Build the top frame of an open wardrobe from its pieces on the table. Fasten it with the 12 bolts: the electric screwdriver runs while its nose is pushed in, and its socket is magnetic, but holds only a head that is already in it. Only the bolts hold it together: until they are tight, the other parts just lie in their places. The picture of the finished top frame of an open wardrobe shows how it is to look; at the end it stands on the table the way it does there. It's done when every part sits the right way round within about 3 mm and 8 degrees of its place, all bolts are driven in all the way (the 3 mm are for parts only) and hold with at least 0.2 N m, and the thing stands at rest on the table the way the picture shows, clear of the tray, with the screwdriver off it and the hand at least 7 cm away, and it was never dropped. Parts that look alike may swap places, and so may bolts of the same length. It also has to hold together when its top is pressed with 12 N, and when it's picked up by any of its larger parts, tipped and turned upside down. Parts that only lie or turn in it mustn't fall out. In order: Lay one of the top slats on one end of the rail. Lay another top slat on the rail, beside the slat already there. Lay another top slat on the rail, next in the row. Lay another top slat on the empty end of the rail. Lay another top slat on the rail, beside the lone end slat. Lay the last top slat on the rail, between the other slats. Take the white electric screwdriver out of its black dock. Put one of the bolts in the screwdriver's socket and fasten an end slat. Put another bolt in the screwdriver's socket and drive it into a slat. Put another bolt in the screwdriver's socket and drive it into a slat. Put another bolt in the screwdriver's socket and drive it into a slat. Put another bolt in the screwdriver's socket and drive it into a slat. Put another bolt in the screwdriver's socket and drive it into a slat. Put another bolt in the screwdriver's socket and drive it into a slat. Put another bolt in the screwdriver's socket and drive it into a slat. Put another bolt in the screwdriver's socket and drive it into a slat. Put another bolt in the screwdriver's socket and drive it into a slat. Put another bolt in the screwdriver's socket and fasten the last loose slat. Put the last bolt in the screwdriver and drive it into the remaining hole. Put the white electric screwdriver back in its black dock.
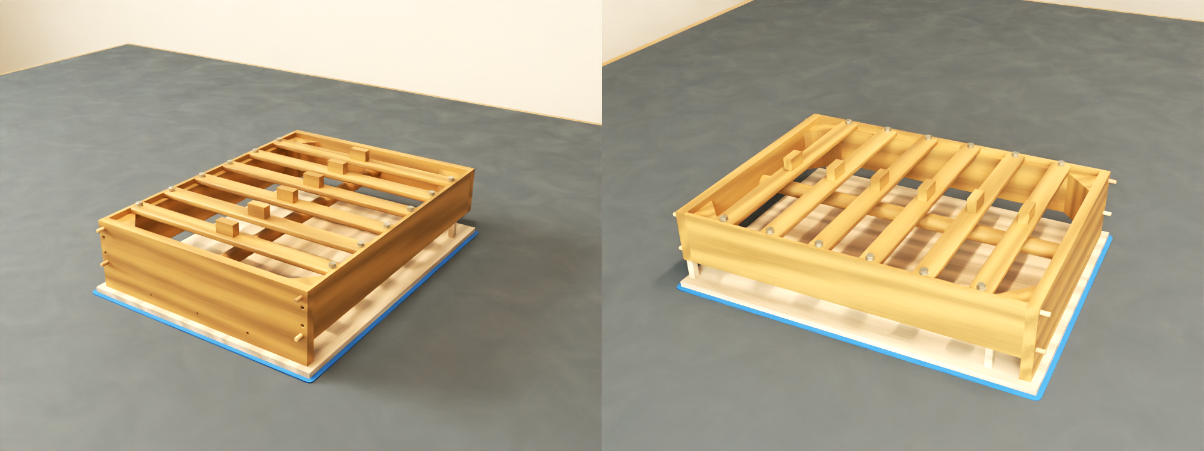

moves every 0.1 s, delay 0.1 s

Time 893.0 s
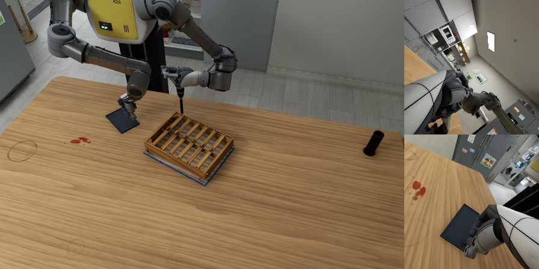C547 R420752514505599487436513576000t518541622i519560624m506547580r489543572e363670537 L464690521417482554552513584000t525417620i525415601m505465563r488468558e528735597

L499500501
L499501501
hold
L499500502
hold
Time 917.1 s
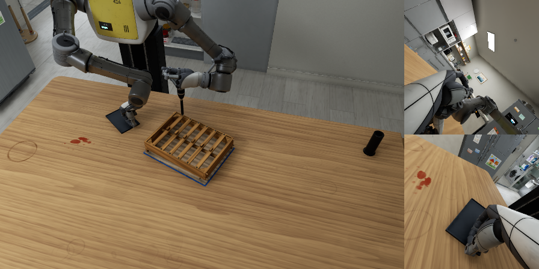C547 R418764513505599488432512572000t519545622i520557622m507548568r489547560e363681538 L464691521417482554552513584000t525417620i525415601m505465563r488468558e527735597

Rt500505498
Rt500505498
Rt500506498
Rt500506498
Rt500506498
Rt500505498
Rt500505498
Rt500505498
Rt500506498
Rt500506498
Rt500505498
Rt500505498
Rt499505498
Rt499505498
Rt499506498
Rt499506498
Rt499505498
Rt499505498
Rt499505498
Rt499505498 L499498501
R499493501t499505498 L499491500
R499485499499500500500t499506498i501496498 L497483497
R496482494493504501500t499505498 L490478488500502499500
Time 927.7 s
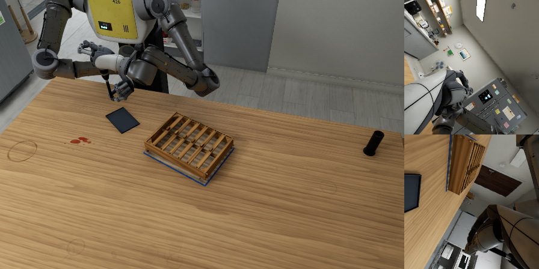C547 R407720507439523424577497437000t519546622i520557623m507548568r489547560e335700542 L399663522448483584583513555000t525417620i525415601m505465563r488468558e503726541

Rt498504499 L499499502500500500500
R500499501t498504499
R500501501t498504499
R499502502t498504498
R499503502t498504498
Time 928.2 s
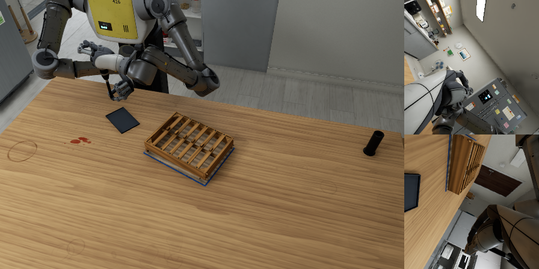C547 R407720507439523424577497437000t519545622i520557623m507548568r489547560e335700542 L399663522448482583583513555000t525417620i525415601m505465563r488468558e503726541

R499504502t498504498
R499505501t498505499
R499507501t498504499
R499509501t500505498i500498499m500500501r500499501
R500507501t500506498i500497499
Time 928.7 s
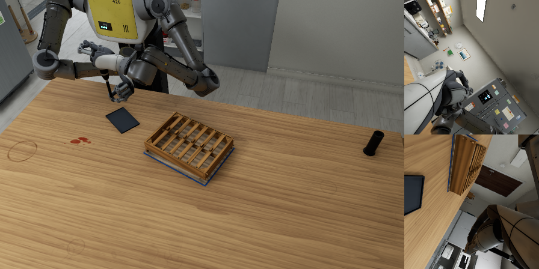C547 R407723508439522424577497436000t519546622i520555622m507548568r489547560e335702543 L399663522448482583583513555000t525417620i525415601m505465563r488468558e503726541

R500503501t500505498m501500500r499500500
Rt500505498m500500499
Ri501496499
hold
Rt501505498i501496498r501500500
Rt500506498i500496498
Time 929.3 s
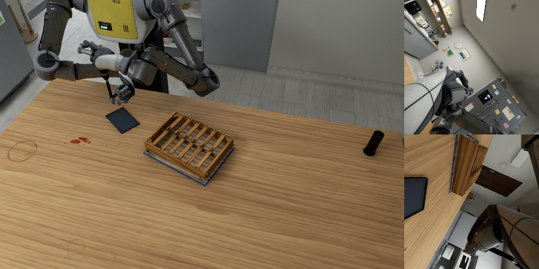C547 R407725508439523424577497437000t519547622i520556623m507548568r489547560e335703543 L399663522448482583583513555000t525417620i525415601m505465563r488468558e503726541

hold
hold
hold
hold
Rm500500501
hold
hold
hold
hold
Rr500499501
hold
Rm500500501
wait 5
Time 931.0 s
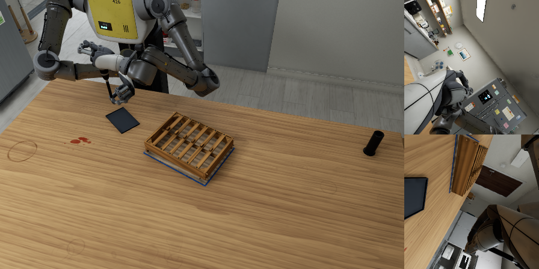C547 R407725508439523424577497437000t519547622i520556623m507548569r489546561e335703543 L399663522448482583583513555000t525417620i525415601m505465563r488468558e503726541

hold
hold
hold
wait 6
R498499501t500504498i500497499e499496499 L500498501
R492499502t501505498i501496499m500500501 L503494498
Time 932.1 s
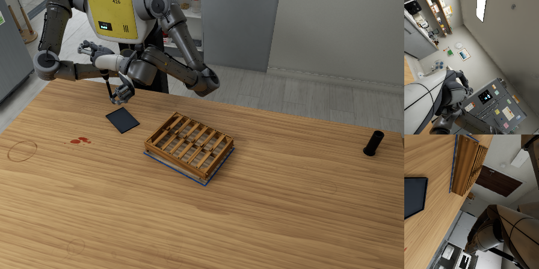C547 R407725508439523424577497437000t519547622i520556623m507548569r489546561e335703543 L399663522448482583583513555000t525417620i525415601m505465563r488468558e503726541

R484498502 L508492493499498500500
R473490503t500501498i500499499m500500502r500499503 L516500482499494500500
R464482504t500499499i499500500m500497505r500498507e465487500 L524510473499491500500
R458477504t499494500i499505501m500499506r500497508 L530516467499490500500
R456475504t499493500i499507501r500499506 L532517465499489500500
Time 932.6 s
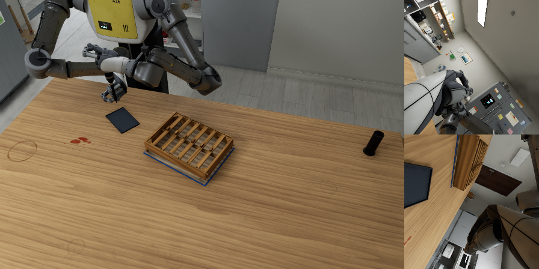C547 R397722508439523424578497437000t519546622i520556623m507547571r489544565e325700543 L405664515442482579578514560000t525417620i525415601m505465563r488468558e506725543

R455474504m500500503e455479507 L532518464499489500500e511502513
R454475504m500500502 L532519465500489499500
R454475504m500500502r500500501 L532519466500490499500
R455476504m500500502e455477516 L532519466499490500500
R457478504m500500502 L532519466499490500500
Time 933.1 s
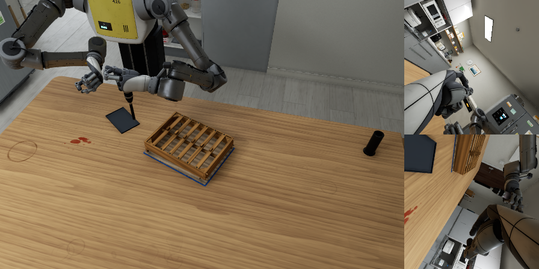C547 R374709510439523424578497437000t518539622i519563624m507546577r489543571e301690548 L421674495428482567565513575000t525417620i525415601m505465563r488468558e512727550

R461480504m500501502 L531519468499490500500
R469484503 L524517474499491500500
R479488502e479485513 L517516482499494500500
R489494502 L509516491500497499500
L503516497500499499500
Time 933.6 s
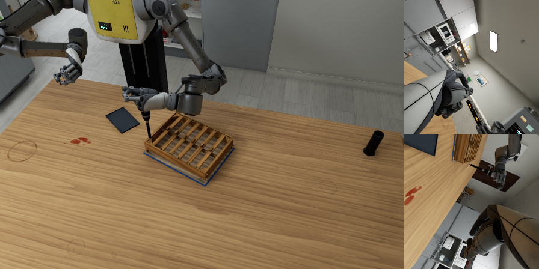C547 R357700511439523424577497437000t518539622i519563624m507547580r489543571e283680557 L435684480418482555553515584000t525417620i525415601m505465563r488468557e512730553

R499499501 L499510500
hold
hold
hold
hold
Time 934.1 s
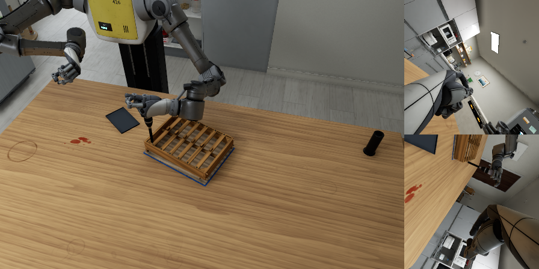C547 R356700511439523424577497437000t518539622i519563624m507547580r489543571e282679558 L436689478418482554552514584000t525417620i525415601m505465563r488468557e511731554

hold
hold
hold
hold
hold
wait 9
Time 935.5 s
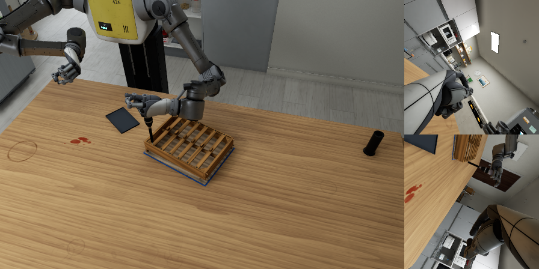C547 R356700511439522424577497437000t518539622i519563624m507547580r489543571e282679558 L436689478418482554552514584000t525417620i525415601m505465563r488468557e511731554

hold
hold
hold
hold
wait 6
L500499502
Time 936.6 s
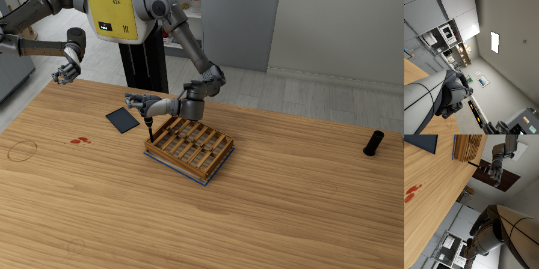C547 R356700511439522424577497437000t518539622i519563624m507547580r489543571e282679558 L436689478418482554552514584000t525417620i525415601m505465563r488468557e511731554

L500500501
L500501501
L500501501
L500501502
L499500502
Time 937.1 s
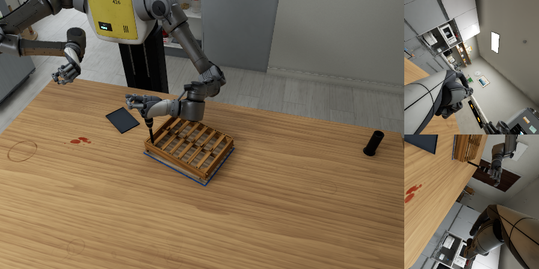C547 R356700511439523424577497437000t518539622i519563624m507547580r489543571e282679558 L436690478418482554552514584000t525417620i525415601m505465563r488468557e511731554

L499500502
L499500501
L499500501
L499500502
hold
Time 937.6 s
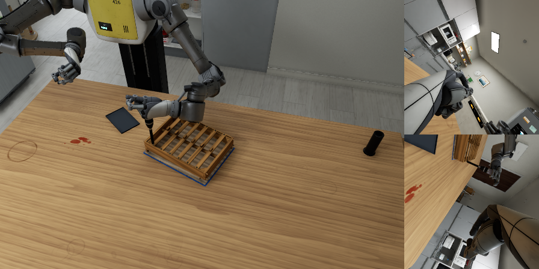C547 R356700511439523424577497437000t518539622i519563624m507547580r489543571e282679558 L436691478418482554552514584000t525417620i525415601m505465563r488468557e511732554

hold
hold
hold
hold
hold
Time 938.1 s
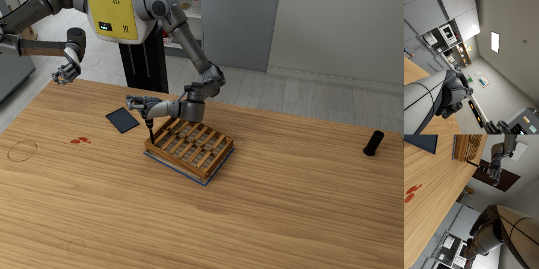C547 R356700511439522424577497437000t518539622i519563624m507547580r489543571e282679558 L436691478418482554552514584000t525417620i525415601m505465563r488468557e511732554

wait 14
L499499502
L499500502
L499501502
hold
L499500501
hold
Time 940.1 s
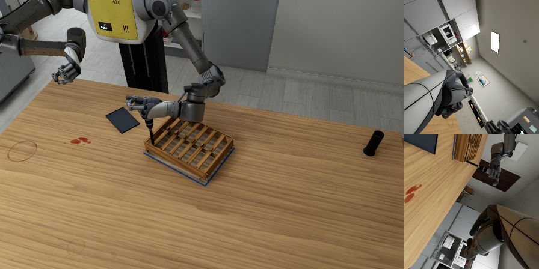C547 R356700511439523424577497437000t518539622i519563624m507547580r489543571e282679558 L436692479418482554552514584000t525417620i525415601m505465563r488468557e511732555

L498499502
L498500502
hold
hold
hold
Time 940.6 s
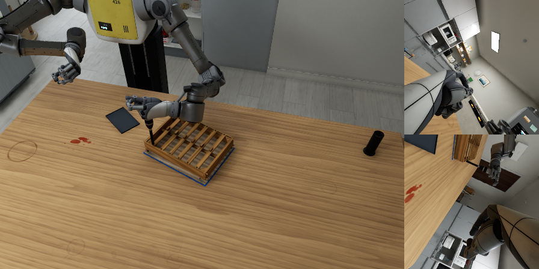C547 R356700511439522424577497437000t518539622i519563624m507547580r489543571e282679558 L436692479418482554552514584000t525417620i525415601m505465563r488468557e511732555

hold
hold
hold
hold
hold
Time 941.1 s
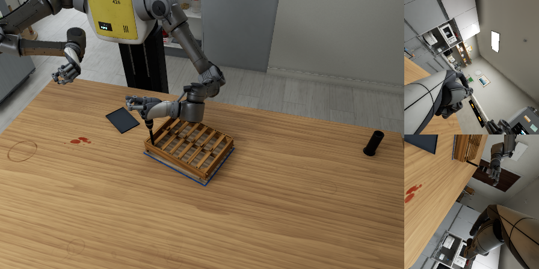C547 R356700511439522424577497437000t518539622i519563624m507547580r489543571e282679558 L436692479418483554552514584000t525417620i525415601m506465563r488468558e511732555

hold
hold
hold
hold
hold
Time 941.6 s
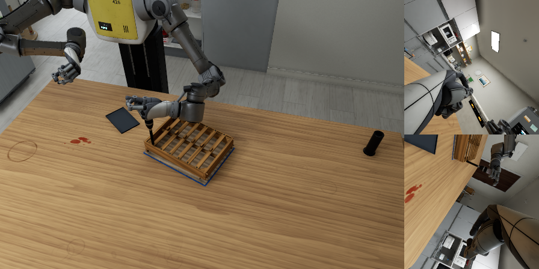C547 R356700511439522424577497437000t518539622i519563624m507547580r489543571e282679558 L436692479418483554552514584000t525417620i525415601m506465563r488468558e511732555

hold
hold
hold
hold
hold
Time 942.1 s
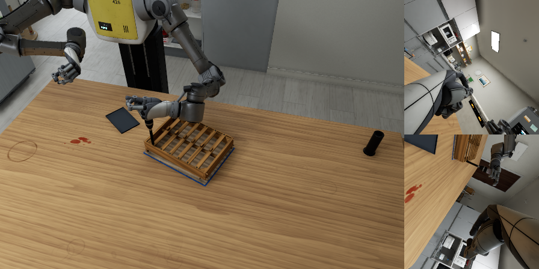C547 R356700511439522424577497437000t518539622i519563624m507547580r489543571e282679558 L436692479418483554552514584000t525417620i525415601m506465563r488468558e511732555

hold
hold
hold
hold
hold
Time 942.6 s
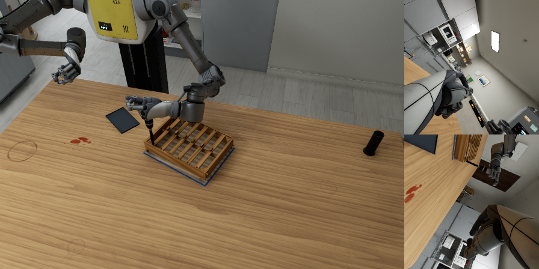C547 R356700511439522424577497437000t518539622i519563624m507547580r489543571e282679558 L436692479418483554552514584000t525417620i525415601m506465563r488468558e511732555

hold
hold
hold
hold
hold
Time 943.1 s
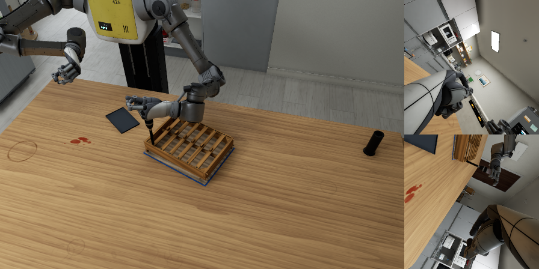C547 R356700511439522424577497437000t518539622i519563624m507547580r489543571e282679558 L436692479418483554552514584000t525417620i525415601m506465563r488468558e511732555

hold
hold
hold
hold
L500498501
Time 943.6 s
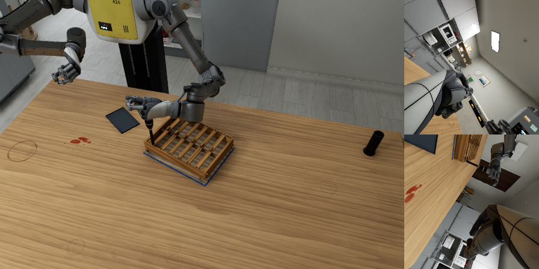C547 R356700511439522424577497437000t518539622i519563624m507547580r489543571e282679558 L436692479418483554552514584000t525417620i525415601m506465563r488468558e511732555

L500497501
L500497500
L499497501
L499497502
L499498502
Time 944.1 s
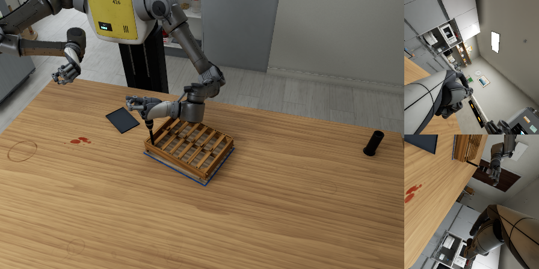C547 R356700511439523424577497437000t518539622i519563624m507547580r489543571e282679558 L436691478418482554552514584000t525417620i525415601m505465563r488468557e511732554

hold
L499500501
hold
L498499502
hold
L499499502
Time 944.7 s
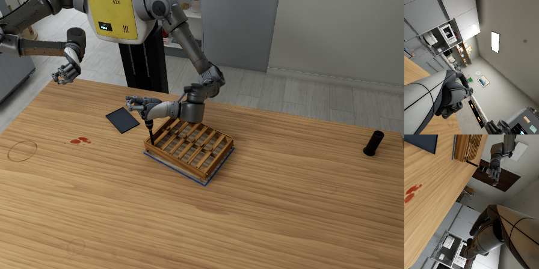C547 R356700511439522424577497437000t518539622i519563624m507547580r489543571e282679558 L436692478418482554552514584000t525417620i525415601m505465563r488468557e510732554

hold
hold
hold
hold
hold
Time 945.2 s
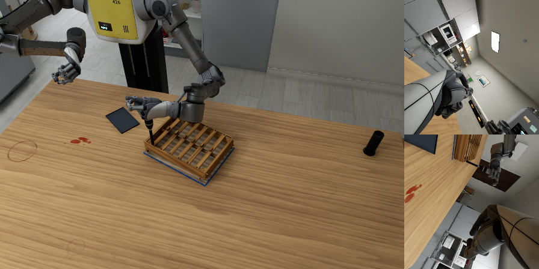C547 R356700511439522424577497437000t518539622i519563624m507547580r489543571e282679558 L436692479418482554552514584000t525417620i525415601m505465563r488468557e510732555

hold
hold
hold
hold
hold
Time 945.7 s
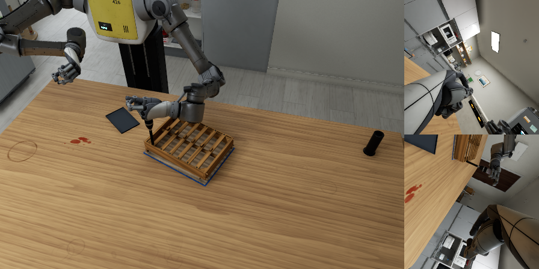C547 R356700511439522424577497437000t518539622i519563624m507547580r489543571e282679558 L436692479418482554552514584000t525417620i525415601m505465563r488468557e510732554

hold
hold
hold
hold
hold
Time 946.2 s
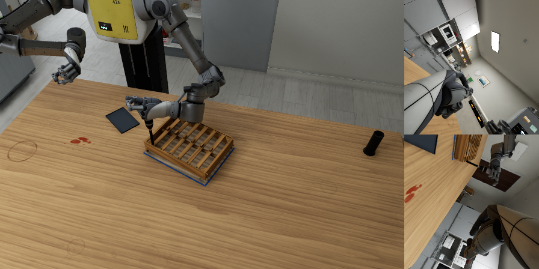C547 R356700511439522424577497437000t518539622i519563624m507547580r489543571e282679558 L436692479418482554552514584000t525417620i525415601m505465563r488468557e510732554

hold
hold
hold
hold
hold
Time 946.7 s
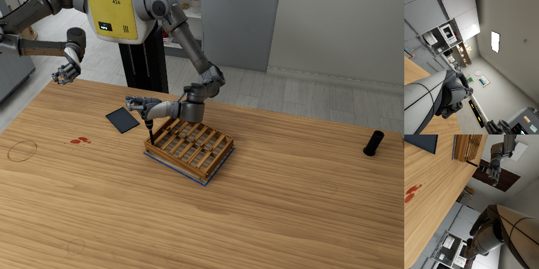C547 R356700511439522424577497437000t518539622i519563624m507547580r489543571e282679558 L436692479418482554552514584000t525417620i525415601m505465563r488468557e510732554

hold
L499500502
L498500502
L498501502
hold
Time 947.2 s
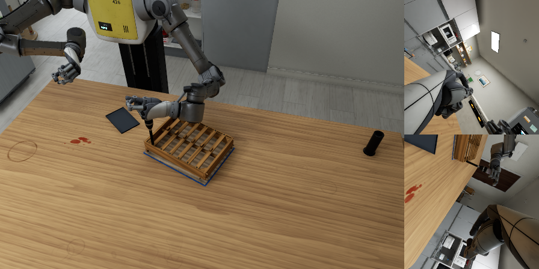C547 R356700511439522424577497437000t518539622i519563624m507547580r489543571e282679558 L435692479418482554552514584000t525417620i525415601m505465563r488468557e510732555

L499502501
L499502501
L499502502
L499502502
L499502501
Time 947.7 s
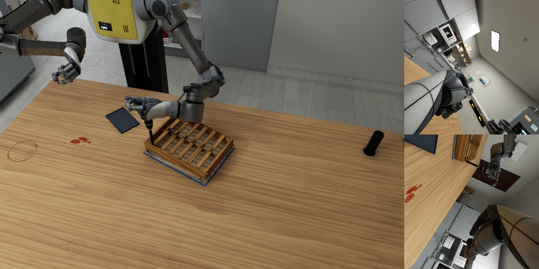C547 R356700511439522424577497437000t518539622i519563624m507547580r489543571e282679558 L435693479418483554552514584000t525417620i525415601m506465563r488468558e510733555

L499502501
hold
L500502501
hold
hold
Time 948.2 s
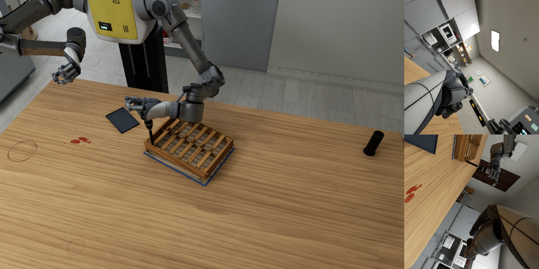C547 R356700511439522424577497437000t518539622i519563624m507547580r489543571e282679558 L435693479417484554552514584000t525417620i525415601m506465563r488468558e510733555

L499502500
hold
L500502501
hold
hold
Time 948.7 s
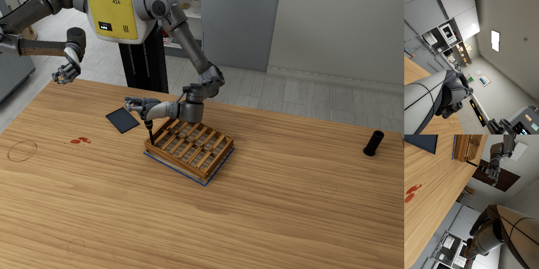C547 R356700511439522424577497437000t518539622i519563624m507547580r489543571e282679558 L435693479417484554552514584000t525417620i525415601m506465563r488468558e510733555

hold
L500502501
hold
L501502501
hold
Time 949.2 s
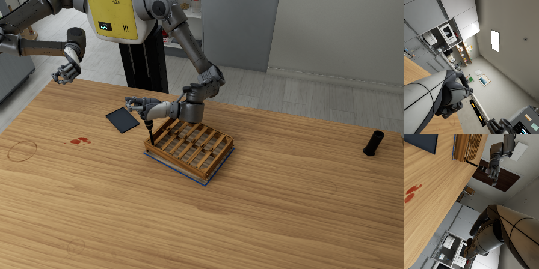C547 R356700511439522424577497437000t518539622i519563624m507547580r489543571e282679558 L435693479417484554552514584000t525417620i525415601m506465563r488468558e510733555

hold
L500502501
hold
hold
L500502501
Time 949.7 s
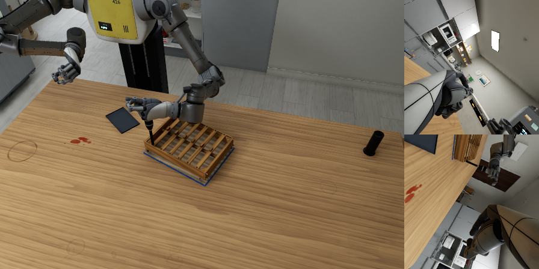C547 R356700511439522424577497437000t518539622i519563624m507547580r489543571e282679558 L435694479417484554552515584000t525417620i525415601m506465563r488468558e510733555

L501502501
hold
hold
L500502501
hold
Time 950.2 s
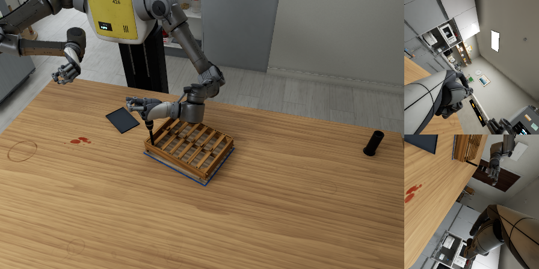C547 R356700511439522424577497437000t518539622i519563624m507547580r489543571e282679558 L436694479417484554552515584000t525417620i525415601m506465563r488468558e510733555

L500503501
hold
hold
L500502501
hold
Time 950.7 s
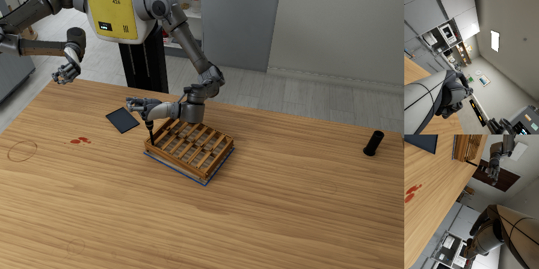C547 R356700511439522424577497437000t518539622i519563624m507547580r489543571e282679558 L436694479417484554552515584000t525417620i525415601m506465563r488468558e510733555

hold
hold
hold
hold
hold
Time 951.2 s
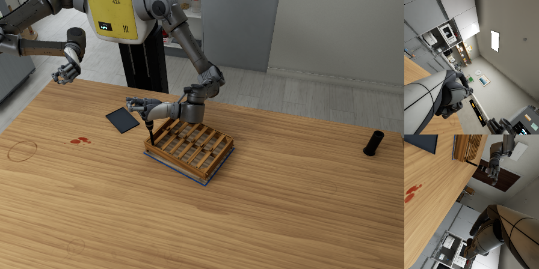C547 R356700511439522424577497437000t518539622i519563624m507547580r489543571e282679558 L436694479417484554552515584000t525417620i525415601m506465563r488468558e510733555

hold
hold
hold
hold
hold
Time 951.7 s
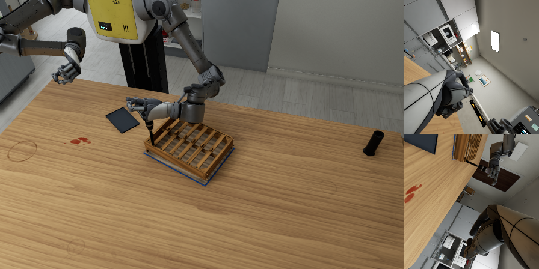C547 R356700511439522424577497437000t518539622i519563624m507547580r489543571e282679558 L436694479417484554552515584000t525417620i525415601m506464563r488468558e510733555

hold
hold
hold
hold
hold
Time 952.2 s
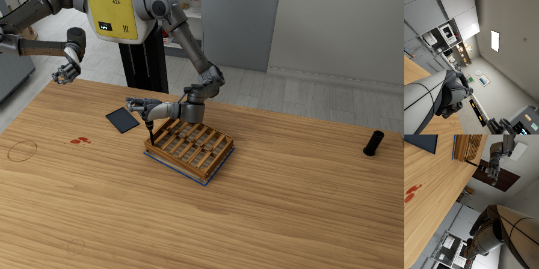C547 R356700511439522424577497437000t518539622i519563624m507547580r489543571e282679558 L436694479417484554552515584000t525417620i525415601m506464563r488468558e510733555

hold
hold
hold
hold
hold
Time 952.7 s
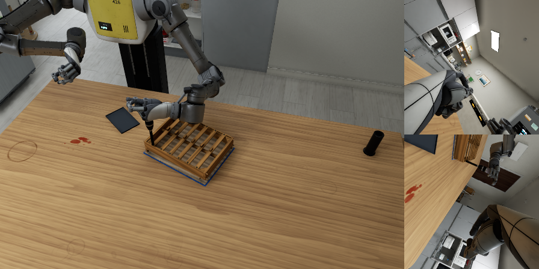C547 R356700511439522424577497437000t518539622i519563624m507547580r489543571e282679558 L436694479417484554552515584000t525417620i525415601m506464563r488468558e510733555

hold
hold
hold
hold
hold
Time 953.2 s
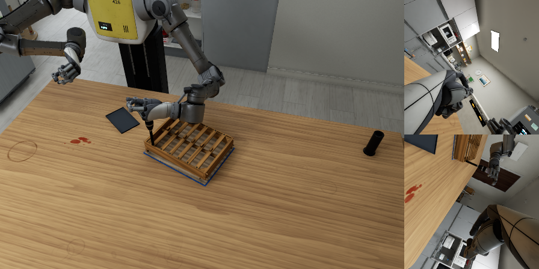C547 R356700511439522424577497437000t518539622i519563624m507547580r489543571e282679558 L436694479417484554552515584000t525417620i525415601m506464563r488468558e510733555

L500501501
L500499501
L500498500
L500497500
L501497500
